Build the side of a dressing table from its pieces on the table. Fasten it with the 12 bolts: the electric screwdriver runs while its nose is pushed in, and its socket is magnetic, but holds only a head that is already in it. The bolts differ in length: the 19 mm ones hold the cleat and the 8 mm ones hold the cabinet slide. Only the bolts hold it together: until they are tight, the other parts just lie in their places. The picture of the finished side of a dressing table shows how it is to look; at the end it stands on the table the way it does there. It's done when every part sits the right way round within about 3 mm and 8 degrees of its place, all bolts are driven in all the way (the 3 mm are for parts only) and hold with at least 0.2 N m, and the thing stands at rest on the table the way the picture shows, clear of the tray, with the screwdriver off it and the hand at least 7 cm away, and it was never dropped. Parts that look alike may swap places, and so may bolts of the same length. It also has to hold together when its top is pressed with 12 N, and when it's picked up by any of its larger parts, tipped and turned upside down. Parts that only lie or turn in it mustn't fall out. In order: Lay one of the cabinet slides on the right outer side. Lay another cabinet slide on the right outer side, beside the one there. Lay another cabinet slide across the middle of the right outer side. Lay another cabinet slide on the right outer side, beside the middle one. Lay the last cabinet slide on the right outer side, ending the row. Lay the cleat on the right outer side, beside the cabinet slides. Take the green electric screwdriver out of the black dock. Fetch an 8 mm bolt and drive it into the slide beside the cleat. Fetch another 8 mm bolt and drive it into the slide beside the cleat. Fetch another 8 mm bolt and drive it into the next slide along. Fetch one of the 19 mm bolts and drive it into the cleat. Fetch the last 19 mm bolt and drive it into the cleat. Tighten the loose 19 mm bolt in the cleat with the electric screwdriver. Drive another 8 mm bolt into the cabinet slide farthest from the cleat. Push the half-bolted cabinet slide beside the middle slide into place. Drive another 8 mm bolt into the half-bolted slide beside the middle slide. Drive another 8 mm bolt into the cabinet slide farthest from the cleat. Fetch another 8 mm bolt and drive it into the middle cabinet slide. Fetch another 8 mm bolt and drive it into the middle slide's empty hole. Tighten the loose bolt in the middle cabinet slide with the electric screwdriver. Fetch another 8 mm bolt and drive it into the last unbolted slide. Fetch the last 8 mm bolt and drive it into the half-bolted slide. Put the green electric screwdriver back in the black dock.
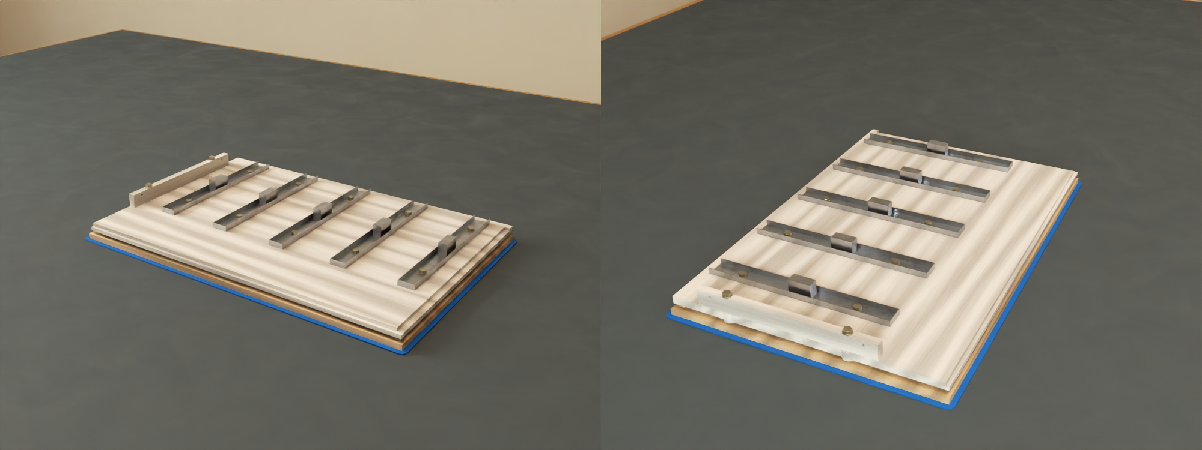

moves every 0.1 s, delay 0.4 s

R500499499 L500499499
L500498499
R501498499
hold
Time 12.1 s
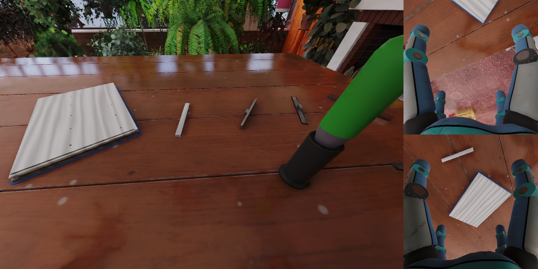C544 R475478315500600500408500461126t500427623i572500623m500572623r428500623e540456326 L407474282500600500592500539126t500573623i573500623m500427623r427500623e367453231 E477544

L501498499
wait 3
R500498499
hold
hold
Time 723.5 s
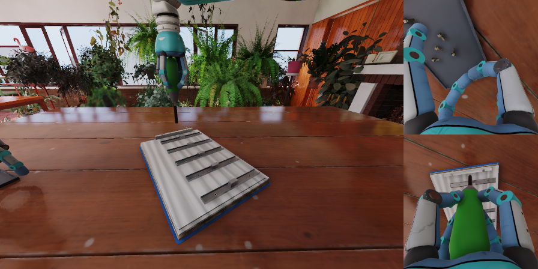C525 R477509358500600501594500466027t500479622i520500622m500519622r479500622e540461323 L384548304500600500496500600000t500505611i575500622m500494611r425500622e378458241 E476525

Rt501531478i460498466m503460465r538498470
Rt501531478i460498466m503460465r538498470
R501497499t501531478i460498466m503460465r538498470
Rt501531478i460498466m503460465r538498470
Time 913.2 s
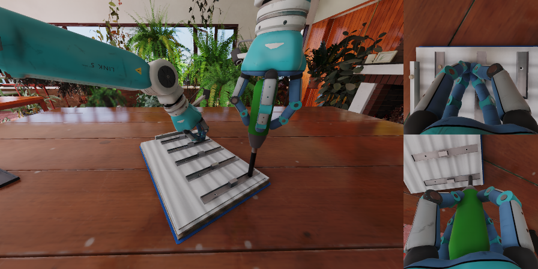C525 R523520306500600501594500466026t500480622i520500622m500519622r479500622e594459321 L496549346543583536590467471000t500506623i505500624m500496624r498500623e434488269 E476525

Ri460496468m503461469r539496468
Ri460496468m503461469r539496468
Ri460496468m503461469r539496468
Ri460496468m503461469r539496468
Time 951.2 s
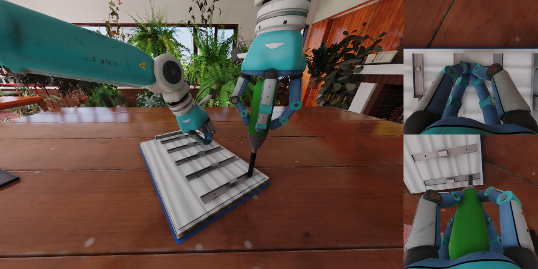C525 R523520306500600501594500466026t500480622i520500622m500519622r479500622e594459321 L501547340544585529589463473000t500506623i505500624m500496624r497500624e433486269 E476525

Ri460497468m503460468r539497468
Ri460497468m503460468r539497468
Ri460497468m503460468r539497468
Ri460497468m503460468r539497468
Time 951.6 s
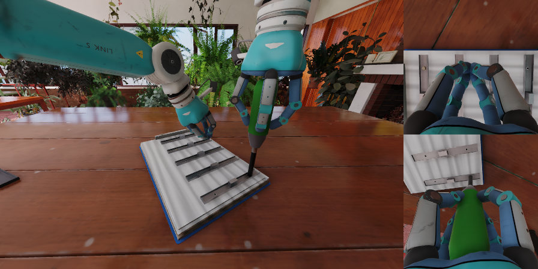C525 R523520306500600501594500466026t500480622i520500622m500519622r479500622e594459321 L501543340544585529589463473000t500506623i505500624m500496624r497500624e432483270 E476525

Ri460497468m503460468r539497468
Ri460497468m503460468r539497468
Ri460497468m503460468r539497468
Ri460497468m503460468r539497468
Ri460497468m503460468r539497468
Ri460497468m503460468r539497468
Ri460497468m503460468r539497468
Ri460497468m503460468r539497468
Rt501531479i460497468m503460468r539497468
Rt501531479i460497468m503460468r539497468
Ri460497468m503460468r539497468
Ri460497468m503460468r539497468
Ri460497468m503460468r539497468
Ri460497468m503460468r539497468
Ri460497468m503460468r539497468
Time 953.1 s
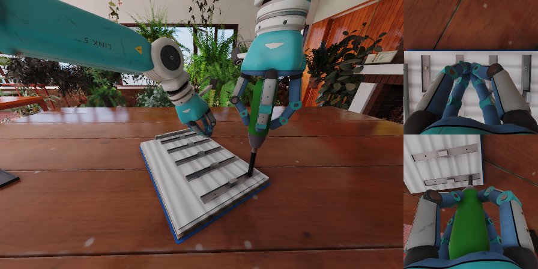C525 R523520306500600501594500466026t500480622i520500622m500519622r479500622e594459321 L501542340544585529589463473000t500506623i505500624m500496624r497500624e432483270 E476525

Ri460497468m503460468r539497468
Ri460497468m503460468r539497468
Ri460497468m503460468r539497468
Ri460497468m503460468r539497468
Ri460497468m503460468r539497468
Ri460497468m503460468r539497468
Ri460497468m503460468r539497468
Ri460497468m503460468r539498468
Ri460497468m503460468r539498468
Ri460497468m503460468r539498468
Ri460497468m503460468r539498468
Ri460498468m503460468r539498468
Ri460498468m503460468r539498468
Ri460498468m503460468r539498468
Ri460498468m503460468r539498468
Ri460498468m503460468r539498468
Ri460498468m503460468r539498468
Ri460498468m503460468r539498468
Ri460498468m503460468r539498468
Ri460498468m503460468r539498468
Ri460498468m503460468r539498468
Ri460498468m503460468r539498468
Ri460498468m503460468r539498468
Ri460498468m503460468r539498468
Ri460498468m503460468r539498468
Ri460498468m503460468r539498468
Ri460498468m503460468r539498468
Ri460498468m503460468r539498468
Ri460498468m503460468r539498468
Ri460498468m503460468r539498468
Ri460498468m503460468r539498468
Ri460498468m503460468r539498468
Ri460498468m503460468r539498468
Ri460498468m503460468r539498468
Ri460498468m503460468r539498468
Ri460498468m503460468r539498468
Ri460498468m503460468r539498468
Ri460498468m503460468r539498468
Ri460498468m503460468r539498468 L499494499
Ri460498467m503460467r539498467 L496486497
Ri460498467m503460467r539498467 L490476493t500472475i460500456m500539456r537500457
Ri460498468m503460467r539498467 L482468489500500501500t500486488i475500478m500524477r522500478
Ri460498468m503460467r539498467 L474468486499501502500t500509498i504500495m500495495r493500495
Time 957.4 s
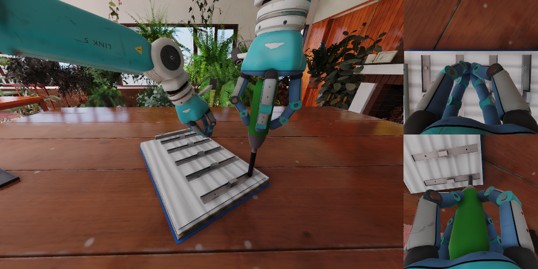C525 R523520306500600501594500466026t500480622i520500622m500519622r479500622e594459321 L501542340544585529589463473000t500506623i505500624m500496624r497500624e432483270 E476525

Ri460498468m503460467r539498467 L465476481497501506500t500520501i521500499m500478499r477500500
Ri460498468m503460468r539498468 L459485478495501508500t500519502
Ri460498468m503460468r539498468 L457490477494502509500m500483502r482500503
Ri460498468m503460468r539498468 L455492477494502509500i508500501e470481487
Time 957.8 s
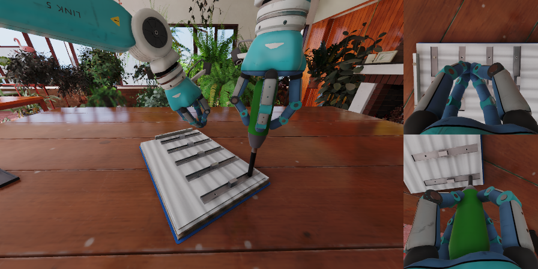C525 R523520306500600500594500466026t500480622i520500622m500519622r479500622e594459321 L495531336544585529589464473000t500507622i506500623m500495623r496500623e424477269 E476525

Ri460498468m503460468r539498468 L456492477495501509500
Rt501531478i460498467m503460467r539498467 L456492478495501509500
Ri460498468m503460468r539498468 L455493478495502509500
Ri460498468m503460467r539498467 L455492478495502509500
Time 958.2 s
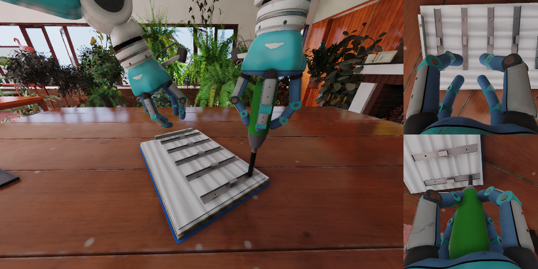C525 R523520306500600500594500466026t500480622i520500622m500519622r479500622e594459321 L477526327534592522592473473037t500526623i525500623m500475623r475500623e409468265 E476525

Ri460498468m503460467r539498467 L456492478494501509500
Ri460498468m503460467r539498467 L456492478494501509500
Ri460498468m503460467r539498467 L455492478494502509500
Ri460498468m503460468r539498468 L458493480495502508500
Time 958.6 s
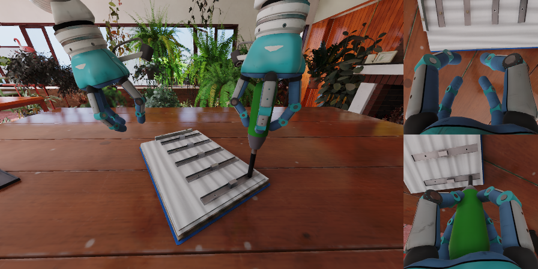C525 R523521306500600500594500466026t500480622i520500622m500519622r479500622e594460321 L456523317521597514595483472040t500527623i526500623m500473623r473500623e397461258 E476525

Ri460498468m503460467r539498467 L464493483496501507500
Ri460498468m503460467r539498467 L471494486496501506500
Ri460498468m503460467r539498467 L479495489497501505500
Ri460498468m503460467r539498467 L487496492498500503500
